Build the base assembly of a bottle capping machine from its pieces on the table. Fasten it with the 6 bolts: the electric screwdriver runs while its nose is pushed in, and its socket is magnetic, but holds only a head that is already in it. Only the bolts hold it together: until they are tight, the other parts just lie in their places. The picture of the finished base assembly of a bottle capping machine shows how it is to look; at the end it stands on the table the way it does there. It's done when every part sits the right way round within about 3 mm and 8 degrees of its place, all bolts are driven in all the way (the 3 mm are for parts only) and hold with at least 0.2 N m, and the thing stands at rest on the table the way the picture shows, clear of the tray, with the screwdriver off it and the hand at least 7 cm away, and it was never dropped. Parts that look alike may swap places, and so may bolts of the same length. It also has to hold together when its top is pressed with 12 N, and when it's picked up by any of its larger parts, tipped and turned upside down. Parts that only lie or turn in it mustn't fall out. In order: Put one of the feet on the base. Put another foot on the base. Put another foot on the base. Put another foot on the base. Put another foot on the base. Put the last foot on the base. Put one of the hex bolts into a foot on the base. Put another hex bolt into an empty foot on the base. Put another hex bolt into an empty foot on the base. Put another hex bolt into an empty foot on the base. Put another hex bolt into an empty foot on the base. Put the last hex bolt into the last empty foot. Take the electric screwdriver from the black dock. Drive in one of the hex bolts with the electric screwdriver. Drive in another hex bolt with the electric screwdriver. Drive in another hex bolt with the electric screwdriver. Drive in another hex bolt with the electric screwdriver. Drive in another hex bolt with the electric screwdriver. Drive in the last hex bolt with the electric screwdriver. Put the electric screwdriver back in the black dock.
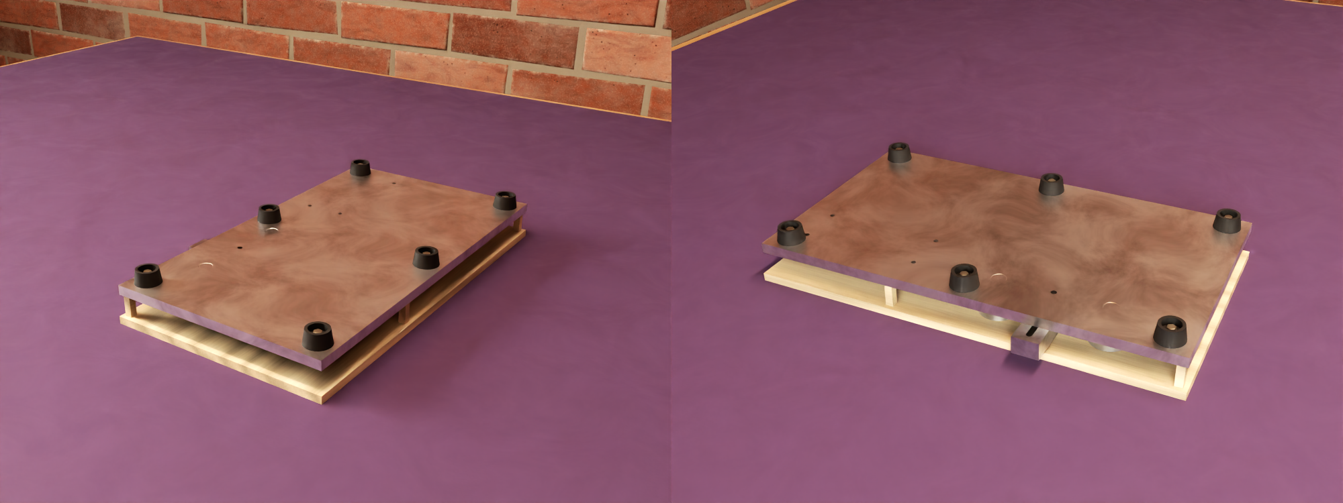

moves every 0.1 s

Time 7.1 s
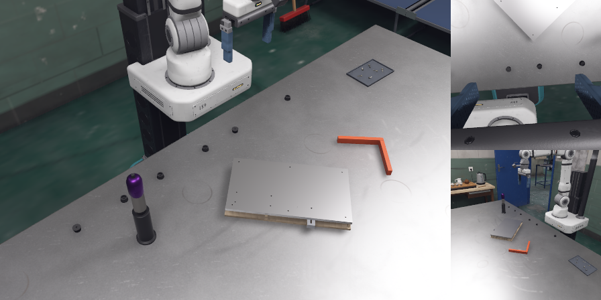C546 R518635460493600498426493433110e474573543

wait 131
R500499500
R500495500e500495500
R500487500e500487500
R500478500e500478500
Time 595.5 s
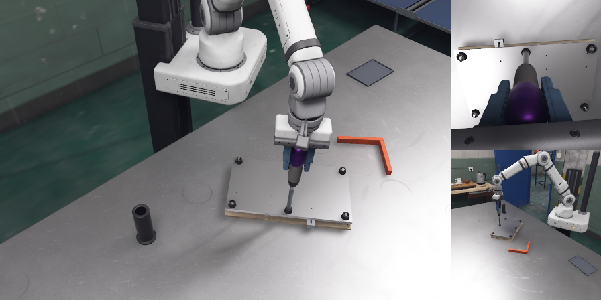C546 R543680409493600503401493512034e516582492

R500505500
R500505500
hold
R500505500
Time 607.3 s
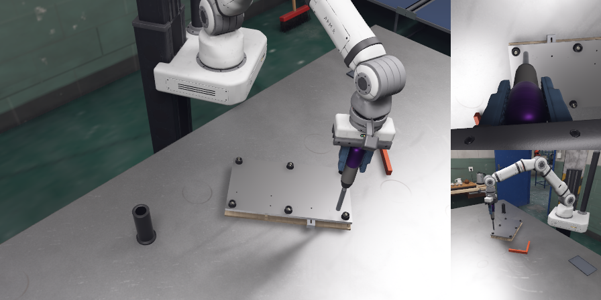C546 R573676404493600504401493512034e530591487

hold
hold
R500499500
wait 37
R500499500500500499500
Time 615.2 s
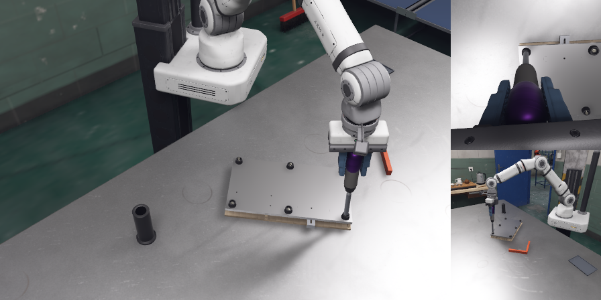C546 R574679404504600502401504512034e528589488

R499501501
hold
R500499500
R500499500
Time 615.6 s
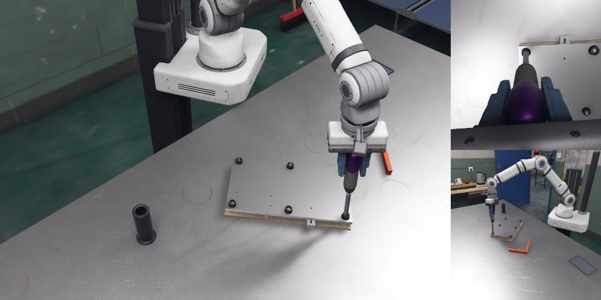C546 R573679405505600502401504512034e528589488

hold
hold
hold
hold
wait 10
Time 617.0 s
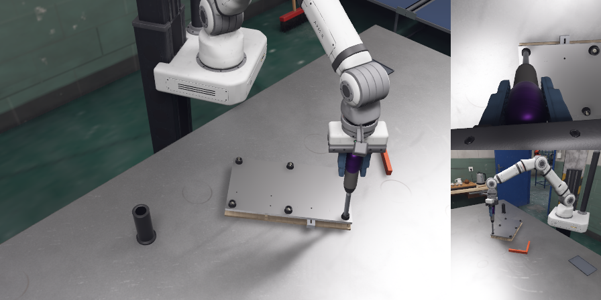C546 R574679405504600502401504512034e528589488

hold
hold
R502499500500500502500
R505499499501500504500
R507499498501500505500
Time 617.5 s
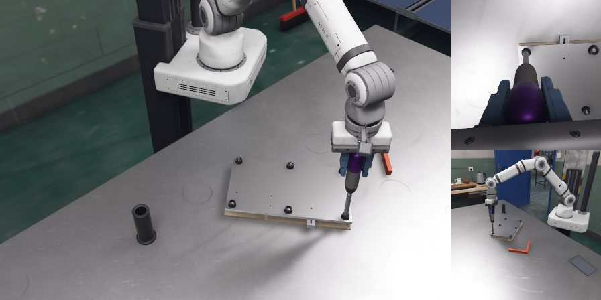C546 R575679404501600502401501512034e529590487

R508499498501500505500
R507499498501500505500
R506499499501500505500
R504500499
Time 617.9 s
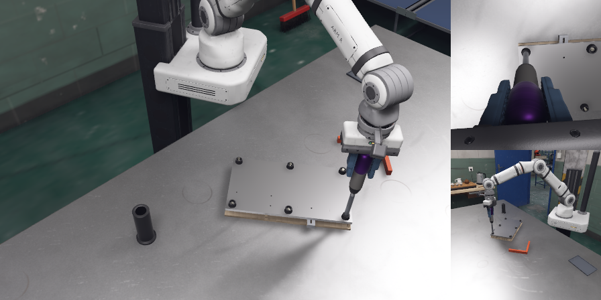C546 R578680404494600504401494512034e533594485

hold
hold
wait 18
R500502500
R500504500
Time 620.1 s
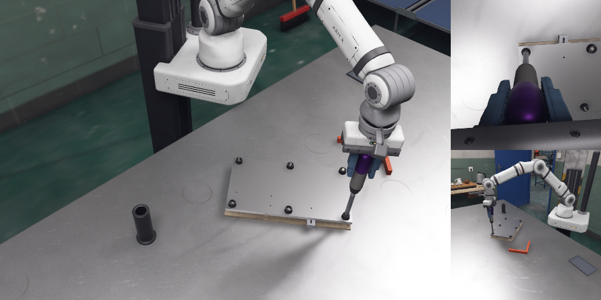C546 R578680404494600504401493512034e533595485

R500506500
hold
R500505500
R500505500
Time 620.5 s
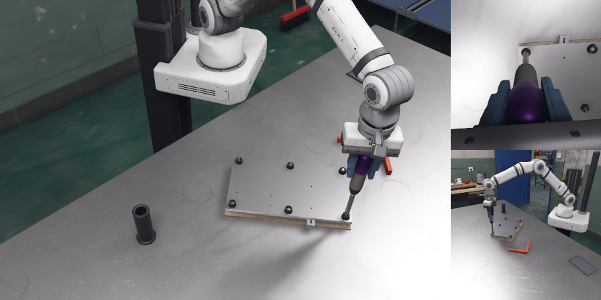C546 R578680404494600504401494512034e533595485

R500506500
hold
R500506500
hold
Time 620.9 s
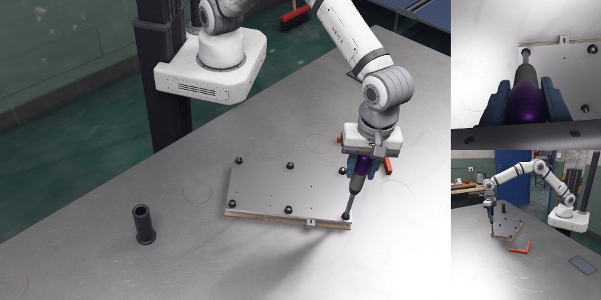C546 R578681404494600504401494512034e533595485

R500506499
R500507499
hold
hold
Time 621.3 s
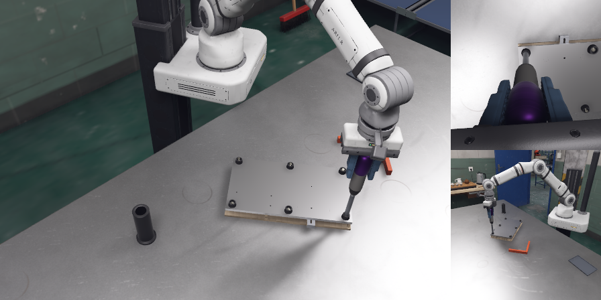C546 R578681404494600504401494512034e534595485

R500506500
hold
R500507500
hold
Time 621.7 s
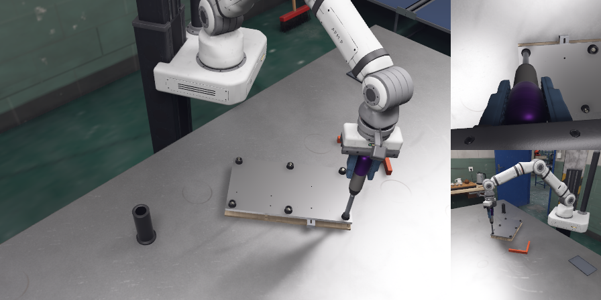C546 R578681404494600504401494512034e533595485

hold
hold
hold
hold
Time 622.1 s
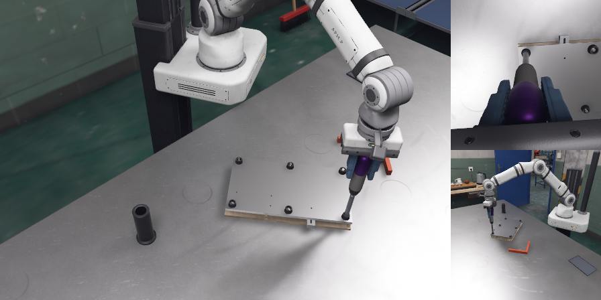C546 R578681404494600504401494512034e534595485

R500507500
hold
hold
hold
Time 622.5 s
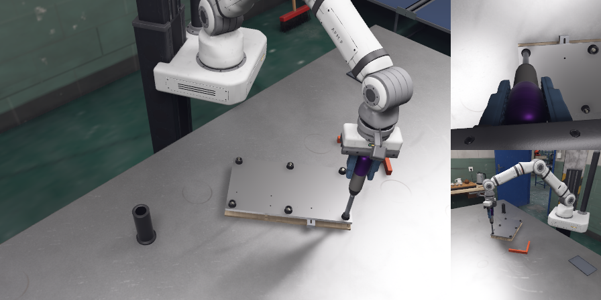C546 R578681404494600504401494512034e534595485

R500507499
hold
hold
R500507500
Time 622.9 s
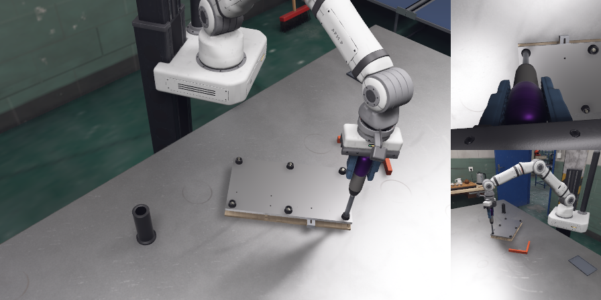C546 R578681404494600504401494512034e534595485

hold
hold
hold
hold
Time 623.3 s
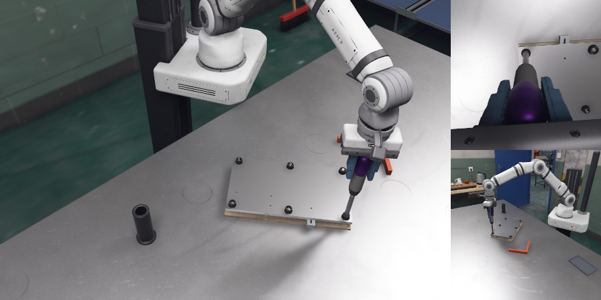C546 R578681404494600504401494512034e534595485

R500507500
hold
hold
hold
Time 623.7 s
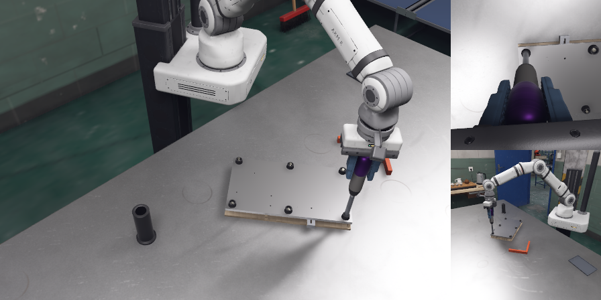C546 R578682404494600504401494512034e534595485

R500507499
hold
R500507500
R500507500
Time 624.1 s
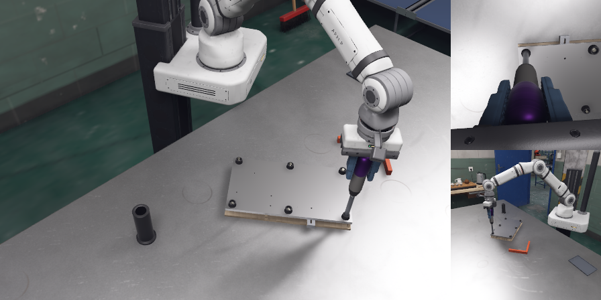C546 R578682404494600504401494512034e534595485

hold
hold
hold
R500507500
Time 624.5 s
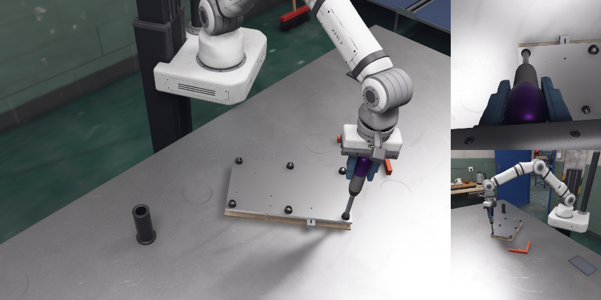C546 R578682404494600504401494512034e534595485

hold
hold
hold
R500507500
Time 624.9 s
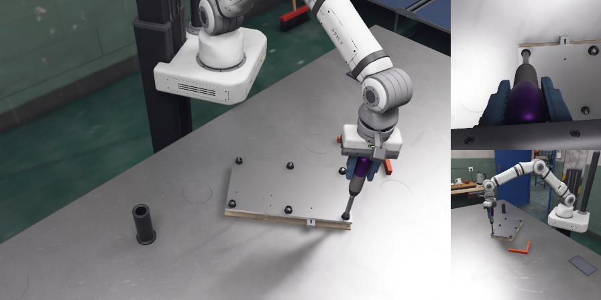C546 R578682404494600504401494511034e534595485

hold
hold
hold
hold
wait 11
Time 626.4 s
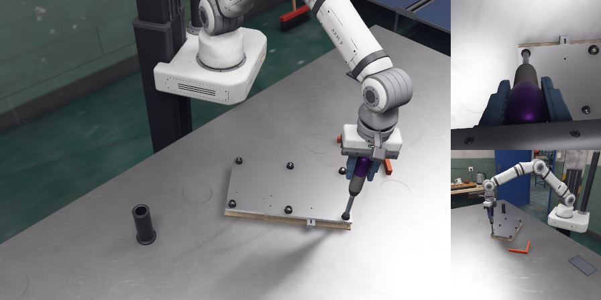C546 R578682404494600504401494512034e534595485

hold
hold
hold
hold
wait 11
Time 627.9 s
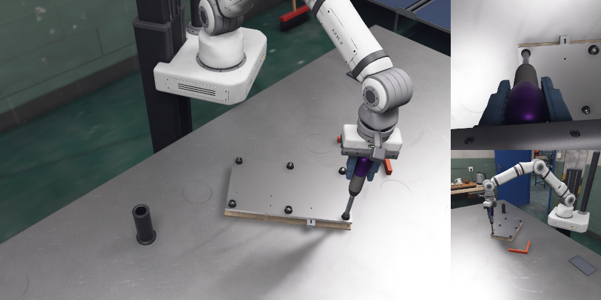C546 R578682404494600504401494512034e534595485

hold
hold
hold
hold
hold
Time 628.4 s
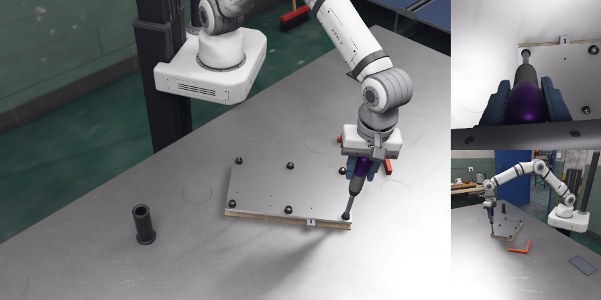C546 R578682404494600504401494512034e534595485

hold
hold
hold
hold
hold
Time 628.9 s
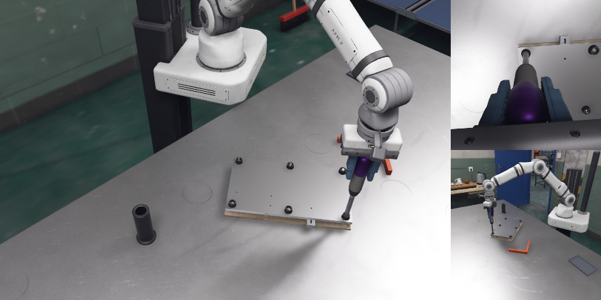C546 R578682404494600504401494512034e534595485

hold
hold
hold
hold
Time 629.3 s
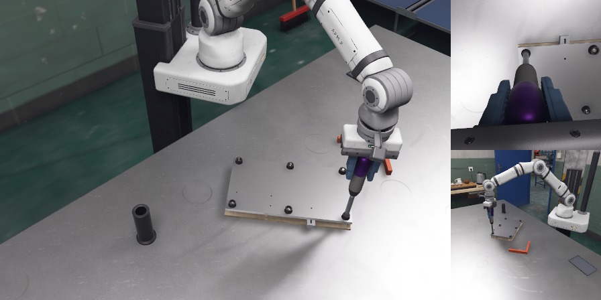C546 R578682404494600504401494512034e534595485

hold
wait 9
R500506500
R500503499
R500497501
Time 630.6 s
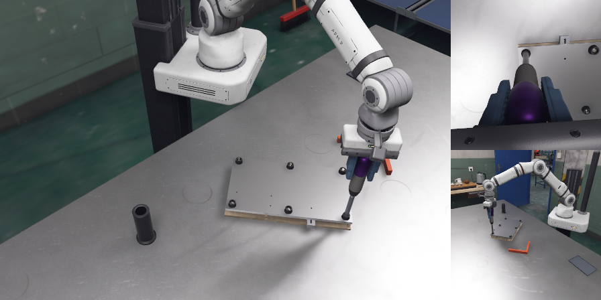C546 R578682404494600504401494512034e534595485

R501488506
R502483516
R504480531
R506485543
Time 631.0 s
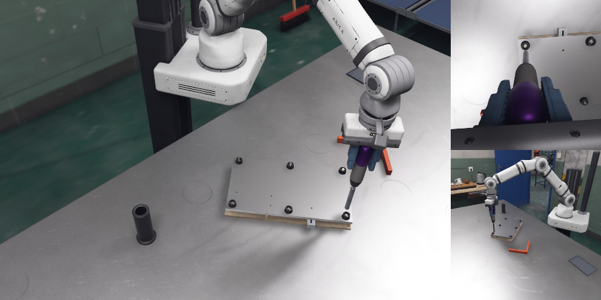C546 R578677409494600504401494512034e533590490

R507493550
R507498551
R506500546
R506501537
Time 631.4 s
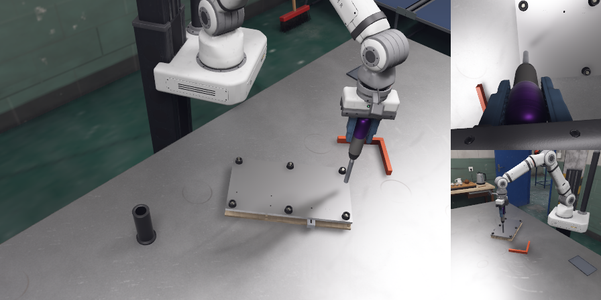C546 R581676429494600504401494512034e531580503

R504500526
R502500517
R501500509
hold
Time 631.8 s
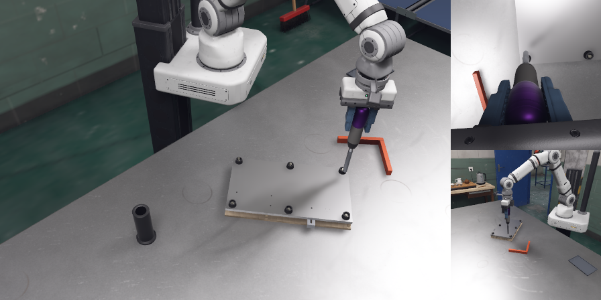C546 R583676437494600504401494512034e531577507

R500500501
hold
hold
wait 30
R499499500502500500500
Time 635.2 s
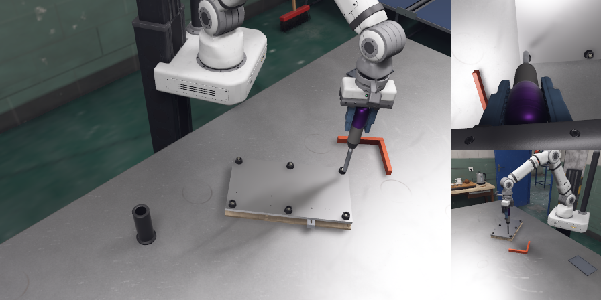C546 R583676437494600504401494512034e531577507

R498499498504500499500
R497500496507500497500
R496501494509500496500
R495503493510500496500
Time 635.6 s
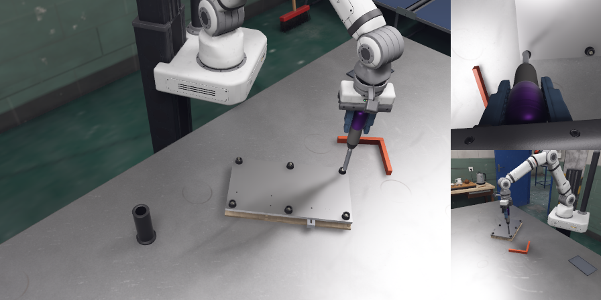C546 R582677436497599513401496511034e530579504

R496504494510500497500
R497503496508500498500
R498503497505500498500
hold
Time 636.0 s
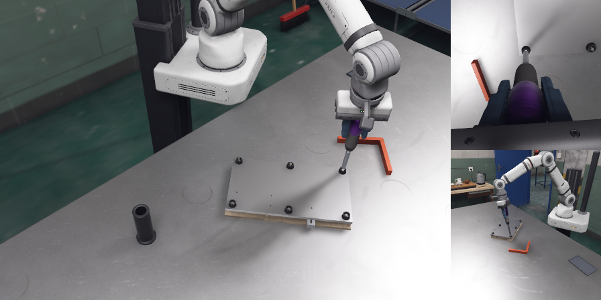C546 R580679433501597524401498511034e530583498

hold
hold
hold
hold
hold
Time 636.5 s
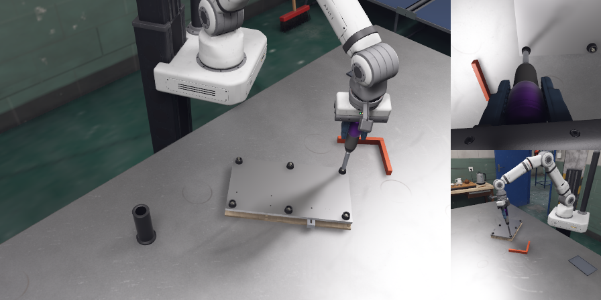C546 R580679433501597524401499511034e530583497

hold
R499499500
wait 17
R499499500501500499500
hold
R499501499
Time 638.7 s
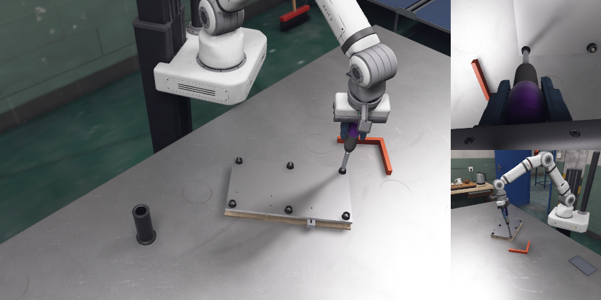C546 R580679433502597525401499511034e530583497

R500502500
R500503500
R500503500
hold
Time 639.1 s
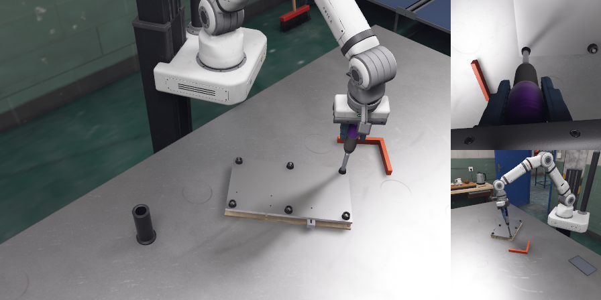C546 R580680433502597525401499511034e530583497

hold
R500501500500500500500
hold
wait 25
R500501502499500501500
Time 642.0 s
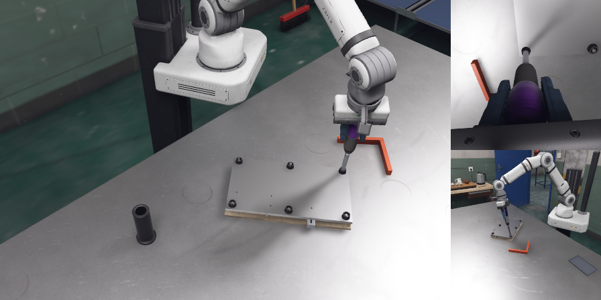C546 R580680433502597525401499511034e530584496

R501501505497500501500
R503500508494500502500
R504499511492500503500
R505499512491500504500
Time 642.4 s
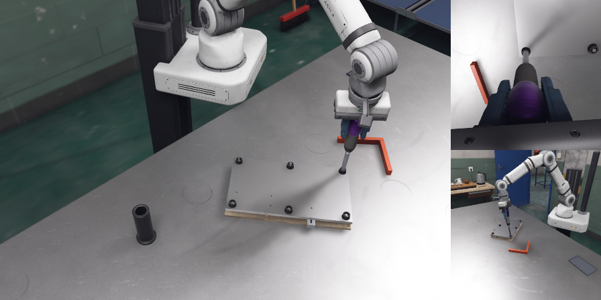C546 R581680436500598518401498511034e530581501

R505499512491500504500
R504499511492500504500
R504499510494500503500
R503498507496500502500
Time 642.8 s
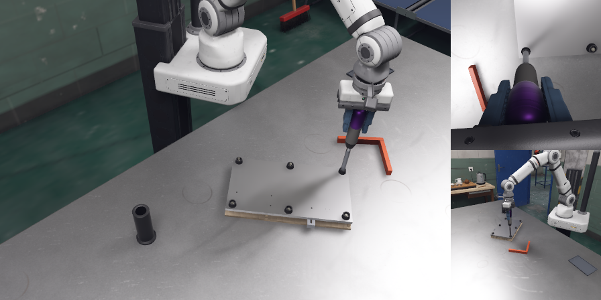C546 R583680440495600507401494511034e531577507

R501499504498500501500
R500499501
hold
hold
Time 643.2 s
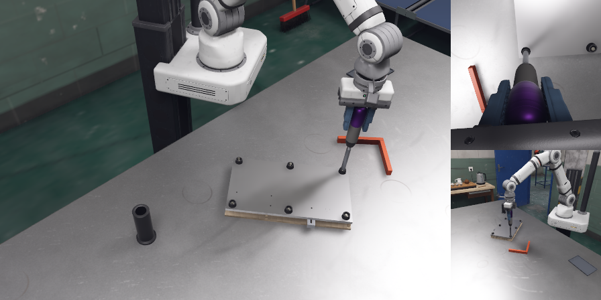C546 R583680441494600505401493512034e531576509

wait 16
R500498501
R500497501
R500498500
hold
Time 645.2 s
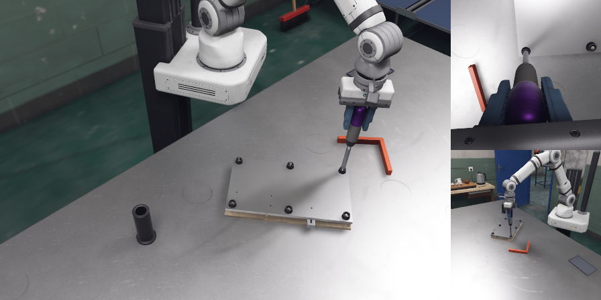C546 R583679441494600505401493512034e531576509

hold
hold
hold
hold
hold
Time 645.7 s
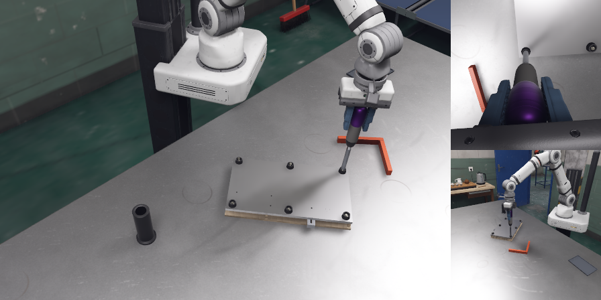C546 R583679441494600505401493512034e531576509

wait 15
R500499500
R501499500499500501500
R501500500
hold
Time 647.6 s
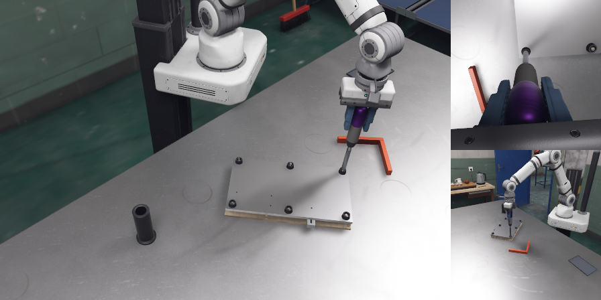C546 R583679441493600504401492512034e532576509

R499501500
hold
hold
R500500500
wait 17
R500502500
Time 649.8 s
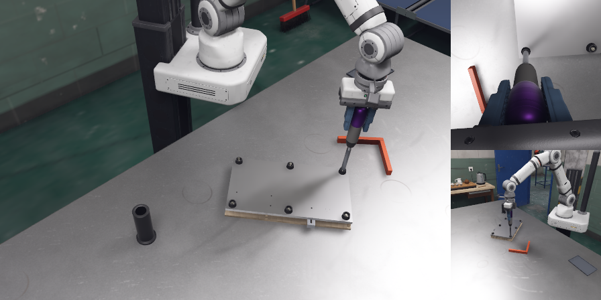C546 R583680441493600504401493512034e532576509

R500504500
R500505500
hold
R500504500
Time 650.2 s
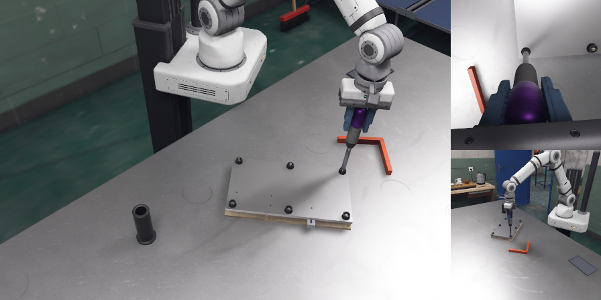C546 R583680441493600504401492512034e532577508

R500505500
hold
R500505500
hold
